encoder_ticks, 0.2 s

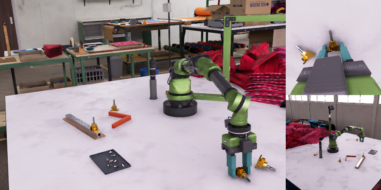R joints -30 70 6 37 -29 81 -28, 526 334 14, 6 5 -100, 63 -78 0, 42. Camera 1451 399 540, -89 -36 -29, -37 93 -4
1706,2845,2121,2472,1723,2971,1730,42

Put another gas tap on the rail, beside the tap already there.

1706,2844,2121,2472,1723,2972,1729,32
